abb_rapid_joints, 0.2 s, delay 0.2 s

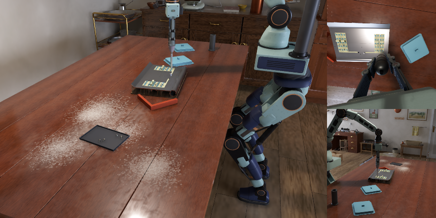R joints -2 27 16 96 -8 58 -2, 520 125 187, 0 0 -100, 39 -92 0, 36. Torso joints 304. Base. Camera 100 1425 554, 29 -82 -49, -94 -34 0
MoveAbsJ [-2.0,27.4,15.9,95.8,-7.9,57.9,-2.0], vmax, fine, tool0;
g_MoveTo 35.9;
Set_torso [304.2];
Set_base [0.0,0.0,0.0];

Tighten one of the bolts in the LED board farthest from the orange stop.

MoveAbsJ [-2.0,27.2,15.9,96.1,-7.9,57.7,-2.0], vmax, fine, tool0;
g_MoveTo 0.2;
